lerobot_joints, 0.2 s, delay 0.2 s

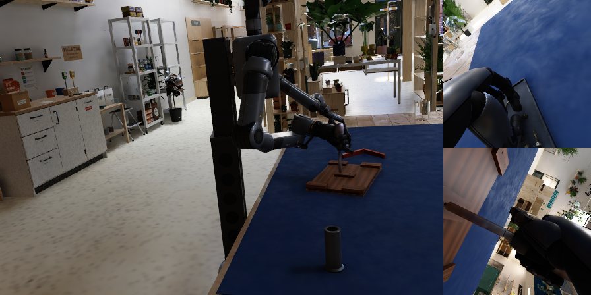R joints -17 29 -55 113 -73 -86 19, 359 -209 141, 28 -91 -31, 95 31 -3, 0, tips 66 96 78, 24 35 80, 6 30 70, -12 27 65. L joints -5 74 -35 89 51 -16 26, 464 526 14, 0 0 -100, -100 -1 1, 0, tips 17 -37 108, 25 -56 109, 6 -44 75, -13 -41 67. Torso joints 727. Base. Camera 38 -1691 576, -10 96 -25, 99 7 -11
{"right_j1.pos": -17.2, "right_j2.pos": 28.6, "right_j3.pos": -55.1, "right_j4.pos": 112.8, "right_j5.pos": -72.9, "right_j6.pos": -85.7, "right_j7.pos": 19.2, "right_grip.pos": 0, "right_thumb_x.pos": 66.1, "right_thumb_y.pos": 96.1, "right_thumb_z.pos": 78.4, "right_index_x.pos": 23.6, "right_index_y.pos": 35.0, "right_index_z.pos": 80.4, "right_middle_x.pos": 5.6, "right_middle_y.pos": 29.7, "right_middle_z.pos": 70.5, "right_ring_x.pos": -11.9, "right_ring_y.pos": 26.6, "right_ring_z.pos": 65.0, "left_j1.pos": -4.9, "left_j2.pos": 73.8, "left_j3.pos": -35.0, "left_j4.pos": 88.5, "left_j5.pos": 50.8, "left_j6.pos": -15.9, "left_j7.pos": 26.5, "left_grip.pos": 0, "left_thumb_x.pos": 17.1, "left_thumb_y.pos": -36.6, "left_thumb_z.pos": 107.5, "left_index_x.pos": 24.8, "left_index_y.pos": -56.3, "left_index_z.pos": 109.1, "left_middle_x.pos": 5.6, "left_middle_y.pos": -44.0, "left_middle_z.pos": 75.0, "left_ring_x.pos": -13.1, "left_ring_y.pos": -40.5, "left_ring_z.pos": 66.8, "t1.pos": 727.4, "forward.pos": 0.0, "left.pos": 0.0, "turn_left.pos": 0.0}

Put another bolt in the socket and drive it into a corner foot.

{"right_j1.pos": -17.1, "right_j2.pos": 28.5, "right_j3.pos": -55.1, "right_j4.pos": 112.0, "right_j5.pos": -72.9, "right_j6.pos": -85.7, "right_j7.pos": 19.6, "right_grip.pos": 0, "right_thumb_x.pos": 67.2, "right_thumb_y.pos": 95.3, "right_thumb_z.pos": 79.1, "right_index_x.pos": 23.6, "right_index_y.pos": 34.9, "right_index_z.pos": 72.5, "right_middle_x.pos": 5.6, "right_middle_y.pos": 31.8, "right_middle_z.pos": 62.7, "right_ring_x.pos": -12.0, "right_ring_y.pos": 30.3, "right_ring_z.pos": 58.9, "left_j1.pos": -3.7, "left_j2.pos": 72.4, "left_j3.pos": -36.2, "left_j4.pos": 86.5, "left_j5.pos": 51.1, "left_j6.pos": -15.4, "left_j7.pos": 25.3, "left_grip.pos": 0, "left_thumb_x.pos": 17.0, "left_thumb_y.pos": -36.1, "left_thumb_z.pos": 107.8, "left_index_x.pos": 24.5, "left_index_y.pos": -55.7, "left_index_z.pos": 109.3, "left_middle_x.pos": 5.6, "left_middle_y.pos": -44.1, "left_middle_z.pos": 75.1, "left_ring_x.pos": -13.2, "left_ring_y.pos": -40.5, "left_ring_z.pos": 66.9, "t1.pos": 727.1, "forward.pos": 0.0, "left.pos": 0.0, "turn_left.pos": 0.0}
